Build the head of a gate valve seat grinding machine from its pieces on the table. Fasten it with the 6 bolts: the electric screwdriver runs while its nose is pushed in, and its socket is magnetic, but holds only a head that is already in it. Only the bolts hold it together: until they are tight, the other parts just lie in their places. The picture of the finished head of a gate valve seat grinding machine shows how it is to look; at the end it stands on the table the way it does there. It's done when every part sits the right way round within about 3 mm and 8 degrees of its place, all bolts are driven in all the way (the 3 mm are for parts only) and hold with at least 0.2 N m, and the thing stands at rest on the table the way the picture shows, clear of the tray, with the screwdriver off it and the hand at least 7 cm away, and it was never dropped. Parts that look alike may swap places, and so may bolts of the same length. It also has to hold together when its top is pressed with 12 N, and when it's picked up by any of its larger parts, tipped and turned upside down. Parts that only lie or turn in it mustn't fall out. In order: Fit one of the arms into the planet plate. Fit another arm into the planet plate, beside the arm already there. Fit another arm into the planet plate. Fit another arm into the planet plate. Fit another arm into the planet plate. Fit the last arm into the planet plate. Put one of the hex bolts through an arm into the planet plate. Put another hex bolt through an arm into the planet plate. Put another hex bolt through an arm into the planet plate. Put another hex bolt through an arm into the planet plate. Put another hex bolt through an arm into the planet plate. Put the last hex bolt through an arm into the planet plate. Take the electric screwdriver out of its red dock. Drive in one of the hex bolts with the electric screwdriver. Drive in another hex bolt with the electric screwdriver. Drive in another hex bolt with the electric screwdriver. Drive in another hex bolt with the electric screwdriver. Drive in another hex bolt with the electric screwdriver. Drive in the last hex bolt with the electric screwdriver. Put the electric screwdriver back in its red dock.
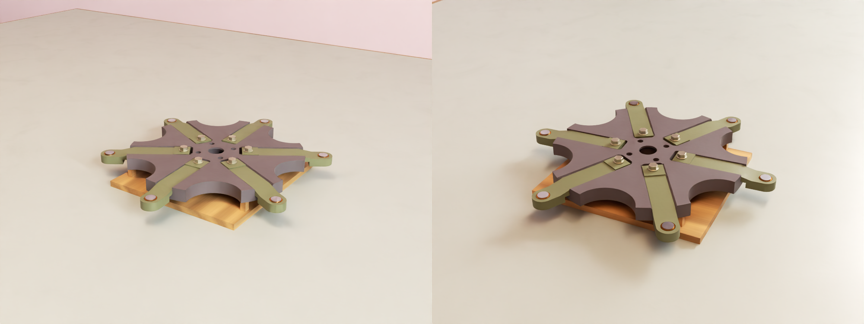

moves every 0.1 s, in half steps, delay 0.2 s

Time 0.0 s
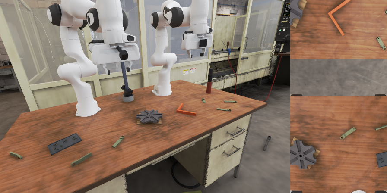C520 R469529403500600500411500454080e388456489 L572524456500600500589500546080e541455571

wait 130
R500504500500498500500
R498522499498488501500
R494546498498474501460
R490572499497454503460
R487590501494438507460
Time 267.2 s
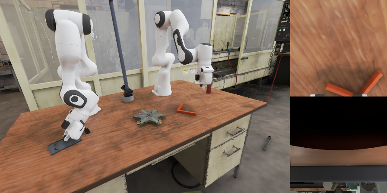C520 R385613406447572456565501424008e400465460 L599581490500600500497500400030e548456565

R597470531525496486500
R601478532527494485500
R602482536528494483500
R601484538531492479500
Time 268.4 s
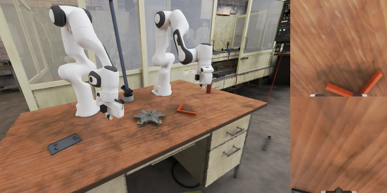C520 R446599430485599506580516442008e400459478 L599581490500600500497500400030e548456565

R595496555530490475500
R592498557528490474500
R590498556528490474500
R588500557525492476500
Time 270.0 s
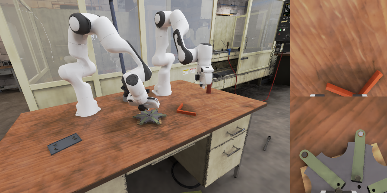C520 R496604463521584551592499462008e422470471 L599581490500600500497500400030e548456565

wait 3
R500502500
R500512500
R501522498
R502524499
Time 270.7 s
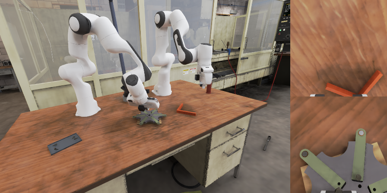C520 R496605462521584551593500462008e422470470 L599581490500600500497500400030e548456565

R505518497
R502514501
R500510500
R498508499
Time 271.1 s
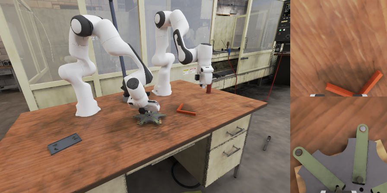C520 R496610462521583551592500462008e425473468 L599581490500600500497500400030e548456565

R498508499
hold
hold
hold
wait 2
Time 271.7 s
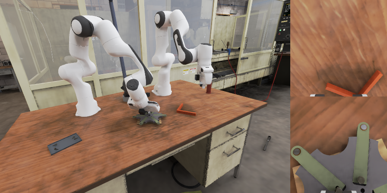C520 R496610462522583551592499462008e426473468 L599581490500600500497500400030e548456565

hold
R499504502
R498502501
R497502503
hold
R498504499
hold
R501500498
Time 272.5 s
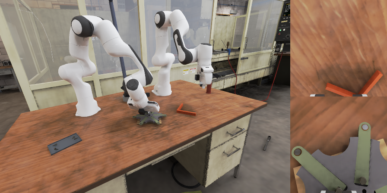C520 R496611462521584551592499462008e426474468 L599581490500600500497500400030e548456565

R501500496
R502500499
R502500501
hold
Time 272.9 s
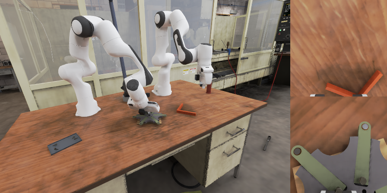C520 R496611462521583551592500462008e426474468 L599581490500600500497500400030e548456565

R500500500
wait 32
R499502502
R499504502500500500515
R499502502500500500505
hold
R500500500
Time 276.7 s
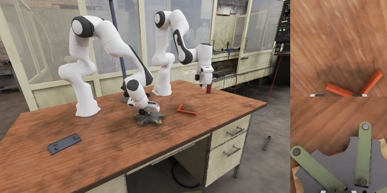C520 R496612462521584551592500462008e426474468 L599581490500600500497500400030e548456565

hold
hold
R500494500
R499476502
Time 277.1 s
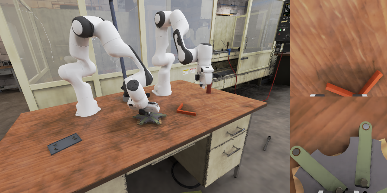C520 R496612463521584551592499462013e426474468 L599581490500600500497500400030e548456565

R494456498500502500500
R475442487499504504500
R452440472496508507500
R432450462493510511500
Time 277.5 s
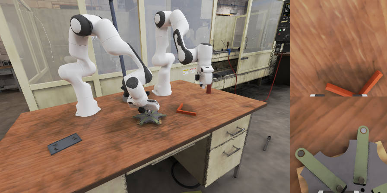C520 R495605462522584550592500461013e420469471 L599581490500600500497500400030e548456565

R418464459492510514500
R409476454488510520500
R406484451487510523500
R404490451484512527500
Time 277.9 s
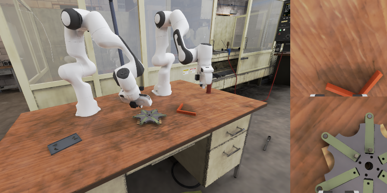C520 R480595454518588544589505454013e407461478 L599581490500600500497500400030e548456565

R404494451482512528500
R404496451479512530500
R406498451477514529500
R403500452475514530500
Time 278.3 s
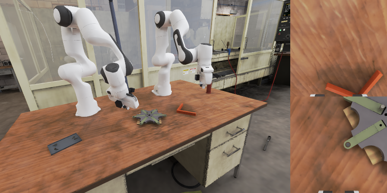C520 R459593444504595532582515445013e397458481 L599581490500600500497500400030e548456565

R403504454475514530500
R403508452475514530500
R404512451473514532500
R404516449471514531500
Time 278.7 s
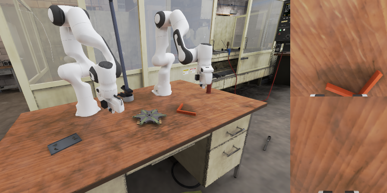C520 R439593434486598516572521433013e391456483 L599581490500600500497500400030e548456565

R404520451471512529500
R405522453470512527500
R407522454470512527500
R409526454470512525500
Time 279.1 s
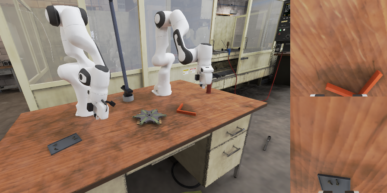C520 R419597423466594498560520422013e390457479 L599581490500600500497500400030e548456565

R409530452471510523500
R411532453473510522500
R415534454473508522500
R417536454476508520500
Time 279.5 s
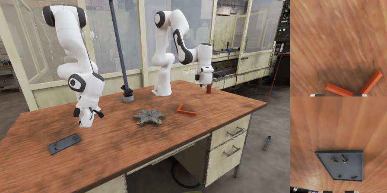C520 R399602413450585483550512414013e392460469 L599581490500600500497500400030e548456565

R424538460479506515500
R439532466482504512500
R457524476487502509500
R471514484
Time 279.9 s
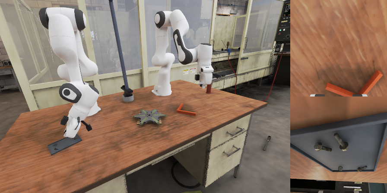C520 R383610404439575473543503410013e395466456 L599581490500600500497500400030e548456565

R480508490497500503500
R489504495
hold
hold
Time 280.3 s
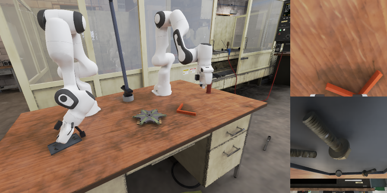C520 R377613401436571470543500410013e395468453 L599581490500600500497500400030e548456565

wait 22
R498502499
R493506496
R485510494
R483512493
